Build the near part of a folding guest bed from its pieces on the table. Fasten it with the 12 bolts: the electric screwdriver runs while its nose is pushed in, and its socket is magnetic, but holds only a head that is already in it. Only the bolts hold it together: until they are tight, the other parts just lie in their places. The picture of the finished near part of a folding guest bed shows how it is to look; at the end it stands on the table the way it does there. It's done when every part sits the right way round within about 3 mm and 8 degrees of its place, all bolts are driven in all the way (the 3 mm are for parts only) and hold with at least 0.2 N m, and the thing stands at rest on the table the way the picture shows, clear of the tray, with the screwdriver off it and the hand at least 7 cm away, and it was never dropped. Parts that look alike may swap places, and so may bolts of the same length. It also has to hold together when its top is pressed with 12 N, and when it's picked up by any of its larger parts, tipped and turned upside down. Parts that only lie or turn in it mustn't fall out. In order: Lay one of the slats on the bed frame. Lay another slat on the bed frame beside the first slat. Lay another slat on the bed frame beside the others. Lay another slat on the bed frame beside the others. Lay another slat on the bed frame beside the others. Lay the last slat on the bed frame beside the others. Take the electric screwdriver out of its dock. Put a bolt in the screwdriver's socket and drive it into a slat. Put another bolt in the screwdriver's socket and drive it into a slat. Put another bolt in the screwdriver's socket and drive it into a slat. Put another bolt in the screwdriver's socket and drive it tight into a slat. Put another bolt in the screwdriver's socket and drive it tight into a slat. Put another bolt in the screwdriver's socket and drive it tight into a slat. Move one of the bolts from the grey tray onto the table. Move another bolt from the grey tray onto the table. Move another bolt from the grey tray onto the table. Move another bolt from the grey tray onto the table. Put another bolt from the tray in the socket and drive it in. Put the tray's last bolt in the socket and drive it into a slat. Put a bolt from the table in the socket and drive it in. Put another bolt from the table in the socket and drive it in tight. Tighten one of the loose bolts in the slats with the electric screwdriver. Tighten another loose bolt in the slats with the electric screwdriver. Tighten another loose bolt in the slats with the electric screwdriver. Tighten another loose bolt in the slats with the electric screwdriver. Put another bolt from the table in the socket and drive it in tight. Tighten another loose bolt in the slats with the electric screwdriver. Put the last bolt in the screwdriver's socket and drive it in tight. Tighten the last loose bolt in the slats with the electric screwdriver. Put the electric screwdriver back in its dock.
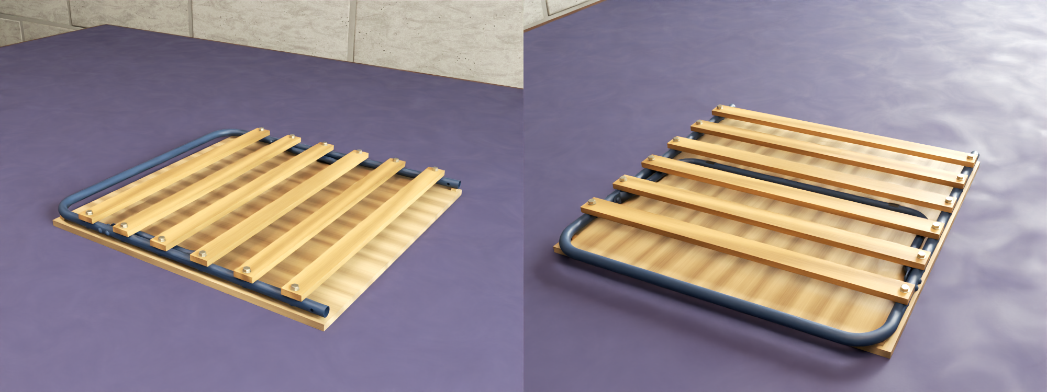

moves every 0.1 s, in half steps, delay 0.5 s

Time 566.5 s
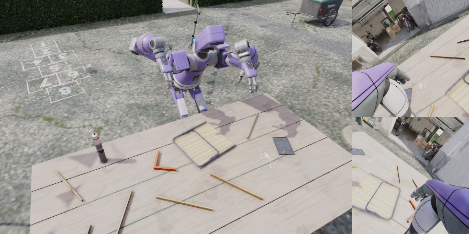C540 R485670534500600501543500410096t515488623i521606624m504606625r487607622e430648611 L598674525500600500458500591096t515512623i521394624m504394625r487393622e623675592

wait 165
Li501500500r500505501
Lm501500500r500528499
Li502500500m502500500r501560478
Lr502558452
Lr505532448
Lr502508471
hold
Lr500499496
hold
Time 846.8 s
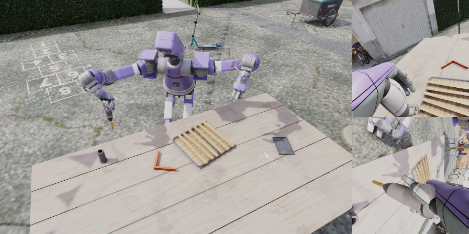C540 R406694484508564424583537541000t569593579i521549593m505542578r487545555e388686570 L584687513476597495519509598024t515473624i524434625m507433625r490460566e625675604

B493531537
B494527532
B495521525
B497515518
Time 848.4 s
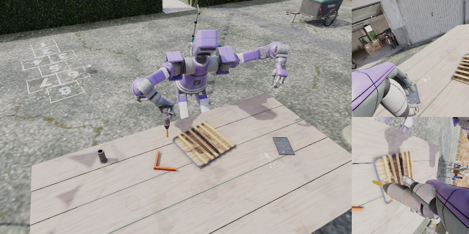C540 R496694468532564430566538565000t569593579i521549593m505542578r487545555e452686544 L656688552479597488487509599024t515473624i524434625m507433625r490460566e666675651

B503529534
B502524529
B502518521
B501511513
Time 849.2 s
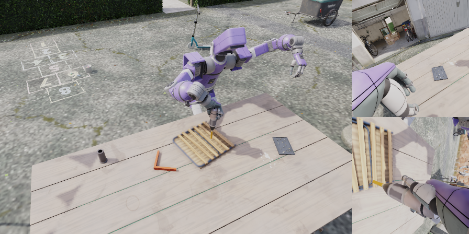C540 R560694468545564439551538577000t569593579i521549593m505542578r487545555e498686533 L698688584481597484467509594024t515473624i524434625m507433625r490460566e686675682

hold
hold
hold
hold
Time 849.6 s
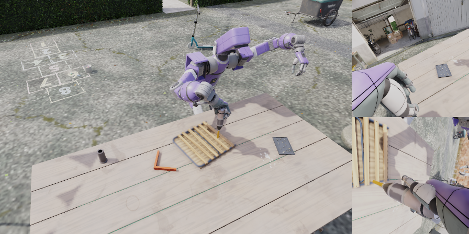C540 R564694468547564439550538578000t569593579i521549593m505542578r487545555e500686532 L700687587482597483465509593024t515473624i524434625m507433625r490460566e686675683

hold
hold
hold
Lt500502501i500497501m500501500
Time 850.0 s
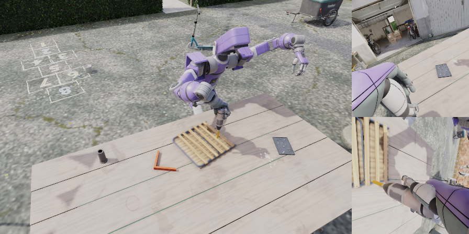C540 R564694468547564439550538578000t569593579i521549593m505542578r487545555e500686532 L700687587482597483465509593024t515473624i524434625m507433625r490460566e686675683

Lt500511503i499487503m499510494
Lt500524502i496473502m498521475
Lt500532499i495468499m499521460
Lt500528497i493475496m500511461
Li496487497m501502477
Li496495498m501501492
Lm501500496
hold
Lt500490501i500504501m500499498
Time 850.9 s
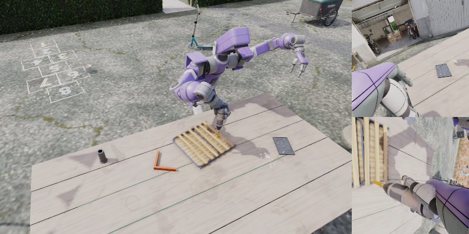C540 R564694468547564439550538578000t569593579i521549593m505542578r487545555e501686532 L700687587482597483465509593057t515501626i520403626m505456591r490460566e686675683

Lt500485501i500510501
Lt500485498i500512501
Lt500488492i500509499
Lt501487483i500509490
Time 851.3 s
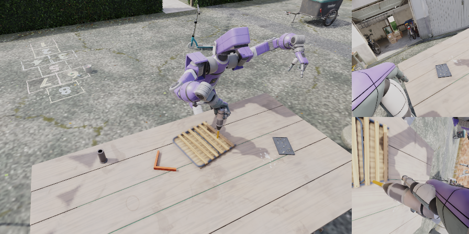C540 R564694468547564439550538578000t569593579i521549593m505542578r487545555e501686532 L700687587482597483465509593071t515512623i515396624m506457575r490460566e686675683

Lt501490486i500511484
Lt501490490i501510484
Lt501489497i502510491
Lt501489499i502510497
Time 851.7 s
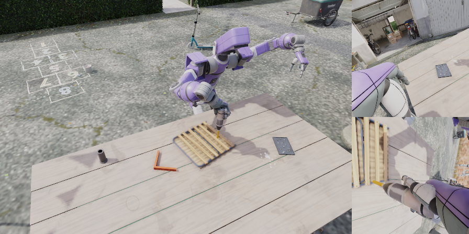C540 R564694468547564439550538578000t569593579i521549593m505542578r487545555e501686532 L700687587482597483465509593049t515496623i515408626m506456574r490460566e686675683

Lt501490500i501510500
Li501512500
Li500505500
Lt500497500i501505500
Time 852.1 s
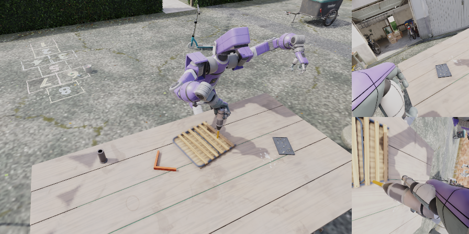C540 R564694468547564439550538578000t569593579i521549593m505542578r487545555e501686532 L700687587482597483465509593027t516482607i516422609m506456574r490460566e686675683

Lt500502499i501505498m500500499
Lt500493496i502513494m500500497r500500498
Lt502484491i504519489m500500497r500500497
Lt502482491i503516491m500500497r500500497
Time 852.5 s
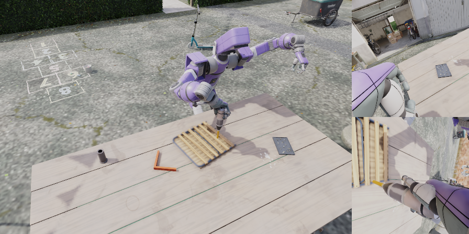C540 R564694468547564439550538578000t569593579i521549593m505542578r487545555e501686532 L700687587482597483465509593009t518470607i518436608m506456574r490460566e686675683

Lt499505502i498490506m500500502r500500502
Lt499506503m500500502
Lt499507504m500500502
Li499496501m500500502
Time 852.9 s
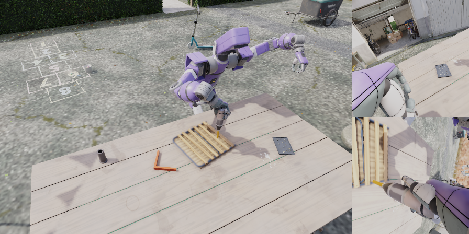C540 R564694468547564439550538578000t569593579i521549593m505542578r487545555e501686532 L700687587482597483465509593000t518466604i519445604m506456572r490460564e686675683

Lt500501501
hold
hold
hold
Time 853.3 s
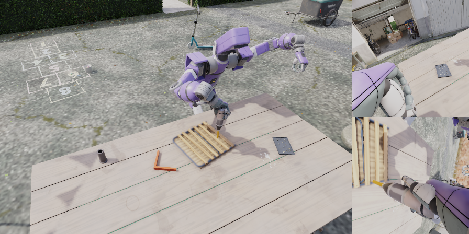C540 R564694468547564439550538578000t569593579i521549593m505542578r487545555e501686532 L700687587482597483465509593002t517465605i518441607m506456573r490460565e686675683

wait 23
L498504496
L494516478502498499500
L488532457503494496500
L485546436505492496500
L482552424506492493500
Rr501501497 L481554418506490493500
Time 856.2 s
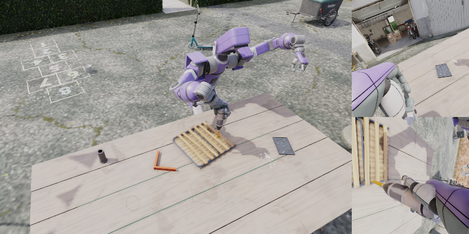C540 R564694468547564439550538578000t569593579i521549593m505542578r487545555e501686532 L700688587482597483465509593004t517467606i518439608m506457574r490460566e686675683

L482554416505490496500
L482556411505490496500
L481554409506492493500
L481554409506492493500e503542399
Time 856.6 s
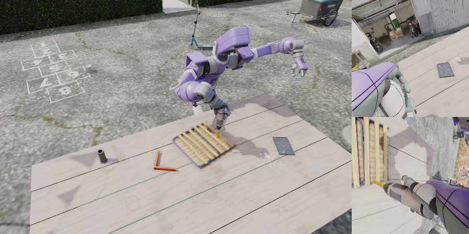C540 R564694469547564439550538578000t569593579i521549593m505542578r487545555e501686532 L697697575486598486461507592004t517467606i518439608m506457574r490460566e693682672

L481554409506492495500
L484552410505492496500
L483552408504492494500
L483554408504492494500
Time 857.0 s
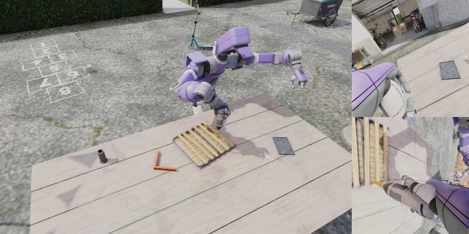C540 R564694468547564439550538578000t569593579i521549593m505542578r487545555e501686532 L694708556490599489455505589004t517467606i518439608m506457574r490460566e697696650

L484554410505492496500
L487554411505492496500
L487554413504492494500
L486558414505494496500
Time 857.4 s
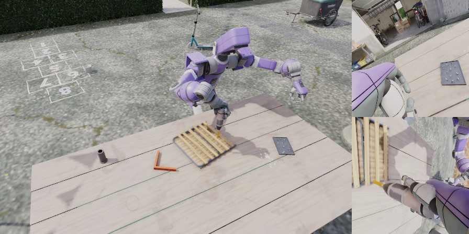C540 R564694468547564439550538578000t569593579i521549593m505542578r487545555e501686532 L690719537494600493450503586004t517467606i518439608m506457574r490460566e694703630

L486562414503494496500
L490562423503494496500
L492564433503496496500e455504444
L495558447501496497500
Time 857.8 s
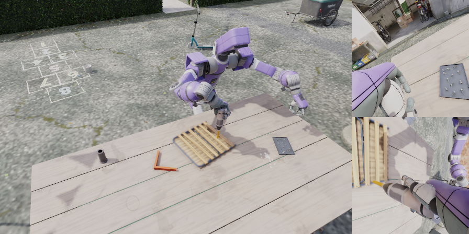C540 R564694468547564439550538578000t569593579i521549593m505542578r487545555e501686532 L687730518497600496445501583004t517467606i518439608m506457574r490460566e687707611

L498548463
L500528482499498498500
hold
L503500501
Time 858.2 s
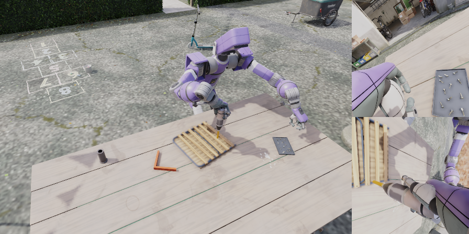C540 R564694468547564439550538578000t569593579i521549593m505542578r487545555e501686532 L684744502499600500442499581004t517467606i518439608m506457574r490460566e676709596

hold
hold
hold
hold
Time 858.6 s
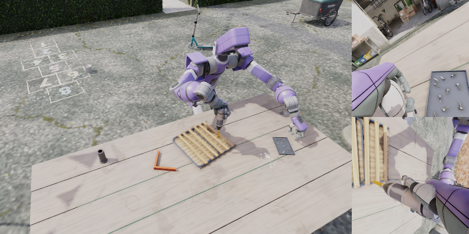C540 R564694468547564439550538578000t569593579i521549593m505542578r487545554e501686532 L683750496500600500441500580004t517467606i518439608m506457574r490460566e672710592

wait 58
R501492502
R507476506
R513468509501502502500
R522476514501504502500
R522498514501506502500
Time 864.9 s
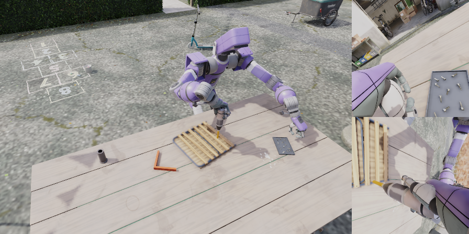C540 R564694468547564439550538578000t569593579i521549593m505542578r487545554e501686532 L683750497500600500440500580004t517467606i518439608m506457574r490460566e672710592

R519520511
R511528508
hold
R501502502
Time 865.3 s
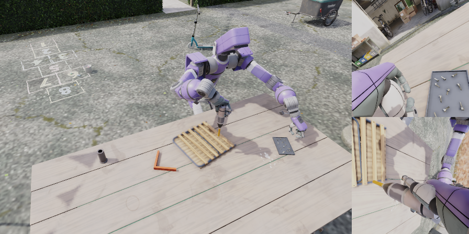C540 R567689470546565439551538577000t569593579i521549593m505542578r487545554e502684531 L683750497500600500440500580004t517467606i518439608m506457574r490460566e672710592

hold
hold
hold
R499498503
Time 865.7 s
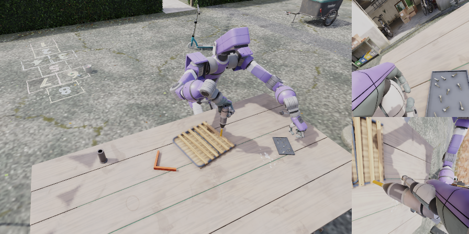C540 R569694471544565438552538576000t569593579i521549593m505542578r487545554e501687532 L683750497500600500441500580004t517467606i518439608m506457574r490460566e672710592

hold
hold
hold
hold
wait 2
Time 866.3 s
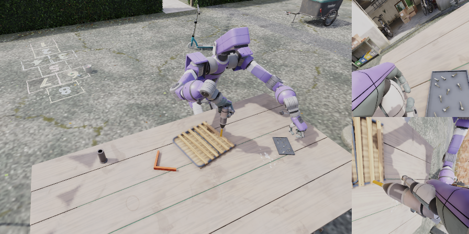C540 R569694472544565438552538577000t569593579i521549593m505542578r487545554e501687532 L683750497500600500440500580004t517467606i518439608m506457574r490460566e672710592

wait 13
L499496498
L498476492498498501500
L498456481497492504500
L496446464494484507500
L492450451491476509500
L481470442485466511500
L468496442482460513500
L453524456480456514500
L442544472481456511500
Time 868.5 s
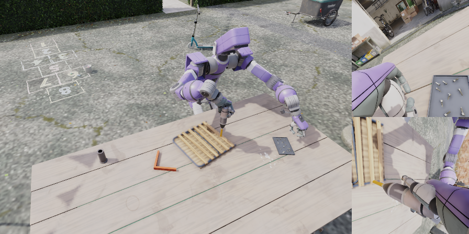C540 R569694472544565438552538577000t569593579i521549593m505542578r487545554e501687532 L683744494498600498437500578004t517467606i518439608m506457574r490460566e669706587

L445562491484464508500
L450568502486472507500
L463564506489482505500e490540511
L475552508494490501500
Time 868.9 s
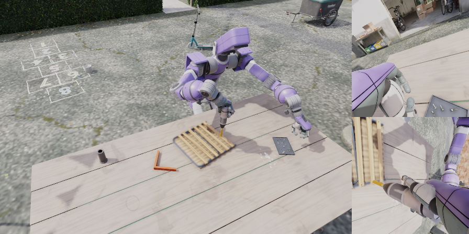C540 R569694472544565438552538577000t569593579i521549593m505542578r487545554e501687532 L678740482490599486420500560004t517467606i518439608m506457574r490460566e657702578

L489530505498496501500
L495514503
L500498500500500500500
hold
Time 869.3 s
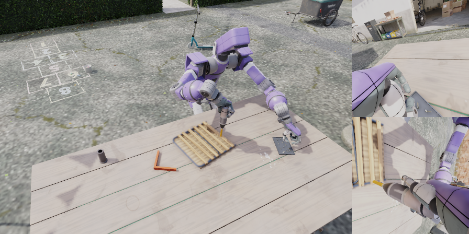C540 R569694472544565438552538577000t569593579i521549593m505542578r487545554e501687532 L666752479489596473408500538004t517467606i518439608m506457574r490460566e653712579

hold
hold
hold
hold
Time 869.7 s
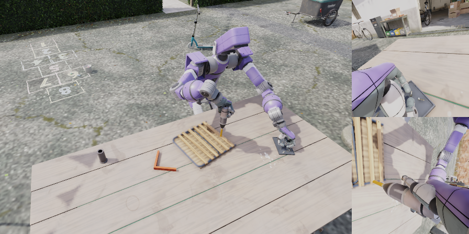C540 R569694472544565438552538577000t569593579i521549593m505542578r487545554e501687532 L664758480489595471406500535004t517467606i518439608m506457574r490460566e652714579

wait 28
L499502498
L497506493500504500500
L496512486500510500500
L494518483500514500500
L496522482500514500500
L498522486500510500500
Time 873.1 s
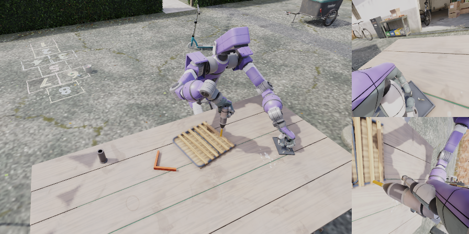C540 R569694472544565438552538577000t569593579i521549593m505542578r487545554e501687532 L664758480489595471406500535004t517467606i518439608m506457574r490460566e652714579

L498522490498506501500
L498518496498504501500
L497514499
hold
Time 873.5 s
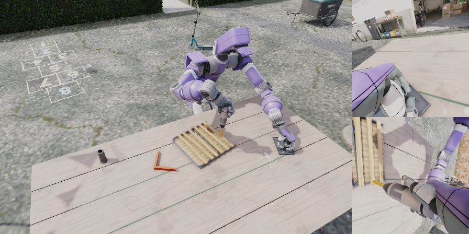C540 R569694472544565438552538577000t569593579i521549593m505542578r487545554e501687532 L663762477487595472410500543004t517467606i518439608m506457574r490460566e649713577

hold
hold
hold
hold
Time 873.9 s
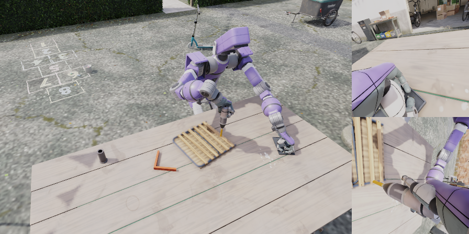C540 R569694472544565438552538577000t569593579i521549593m505542578r487545554e501687532 L662765475485595472411500546004t517467606i518439608m506457574r490460566e646713576

hold
L502502499
hold
L500504500
hold
L500506500
Li500499501
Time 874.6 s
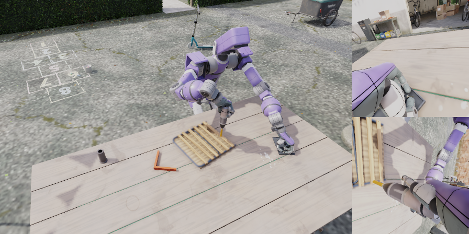C540 R569694472544565438552538577000t569593579i521549593m505542578r487545554e501687532 L663766475486595472411500546004t517467606i518439607m506457574r490460566e646713576

hold
Lt500498500i500501501
Lt500498499i500501500m500500499
Lt501495498i501503498m500500497r500500497
L498504501i501504498
Li500503499m500500497r500500497
L500500500500500500500m500500497r500500497
Lt500499500i500501500m500500497r500500497
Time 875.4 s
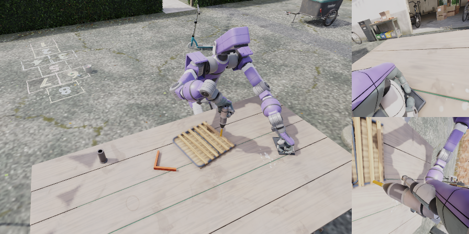C540 R569694472544565438552538577000t569593579i521549593m505542578r487545554e501687532 L663766475486595472411501546002t517466606i518440607m506457574r490460566e646713576

Lt500499500i500501500m500500497r500500497
Lt500498500i500502500m500500497r500499497
Lm500500497r500499497
Lt499500500i500500501m500500497
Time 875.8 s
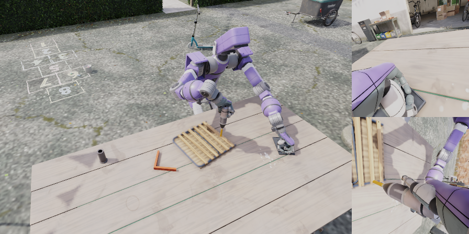C540 R569694472544565438552538577000t569593579i521549593m505542578r487545554e501687532 L663766475486595472411501546000t518462604i519444605m506457570r490460562e646713576

Li500500501m500499498r500499499
L500502500t500499500i500501500
Lt500502502i500498502m500500506r500501505
L500504500i499497502
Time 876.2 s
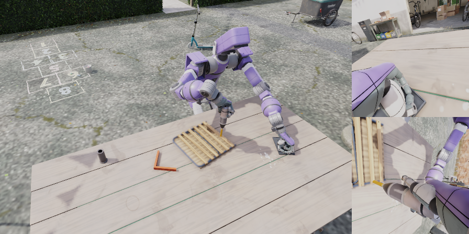C540 R569694472544565438552538577000t569593579i521549593m505542578r487545554e501687532 L663766475486595472411501546000t518460604i519445606m506456566r490459558e646713576

L500506500t500498502i500502502m500500509r500501508
Lt500496501i500503501
Lt500496500i501504500
Lt500499499i500502499
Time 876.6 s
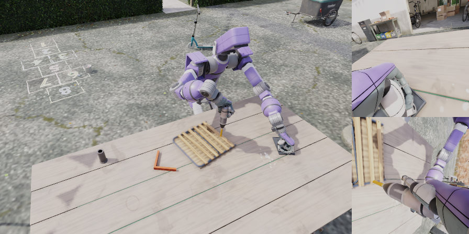C540 R569694472544565438552538577000t569593579i521549593m505542578r487545554e501687532 L663766475486595472411501546000t518461605i519446606m507456566r490458558e646713576

Lt500497497i501504497m500500497r500500498
L498506501t500496497r500500497
Lm500500497r500500497
Lm500500497r500500497
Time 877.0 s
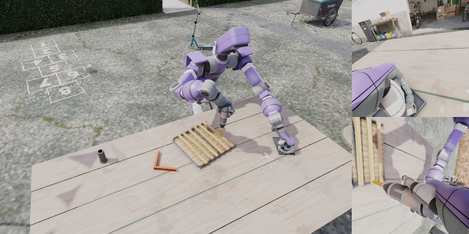C540 R569694472544565438552538577000t569593579i521549593m505542578r487545554e501687532 L663766475487595471411501546000t518459607i519446608m507456574r490460566e646713576

Lm500500497r500500497
Lm500500497r500500497
Lm500500497r500500497
Lm500500497r500499497e482516500
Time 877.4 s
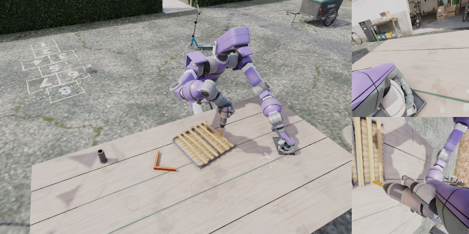C540 R569694472544565438552538577000t569593579i521549593m505542578r487545554e501687532 L663766475487595471411501546000t518460606i519447607m507456571r490459563e646713576

L498502501m500500497
L498498501t500497499i500503499r500499499
L500490500
L500482500
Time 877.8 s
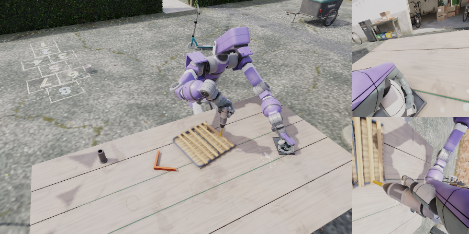C540 R569694472544565438552538577000t569593579i521549593m505542578r487545554e501687532 L663766475487595471411501546000t518460606i519447607m507456567r490459559e646713576

L500472500t500498499i500502499m500500501r500500501
L500464500m500500502r500500502
L500468500
Lm500500502
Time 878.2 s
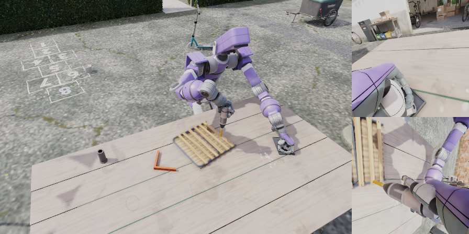C540 R569694472544565438552538577000t569593579i521549593m505542578r487545554e501687532 L663765475486595472411501546000t518460606i519447608m507456565r490458557e644715576

Lr500500501
hold
hold
hold
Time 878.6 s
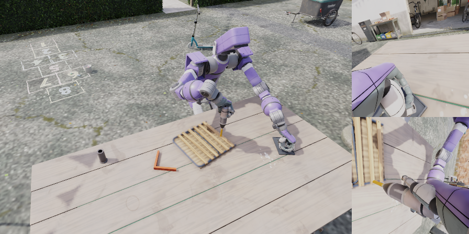C540 R569694472544565438552538577000t569593579i521549593m505542578r487545554e501687532 L663759475486595472411501546000t518460606i519447608m507456566r490458559e646714576

hold
hold
hold
hold
hold
hold
Lm500500501
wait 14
R509490505502496499500 L495484504502506495500
R522480509505490496500 L487464506506512488500
R542480518507482492500 L481452511510522480500
R555492523511476490500 L474450515513530472500t501499499
R567508525513472490500m500500493 L468456517514536464500
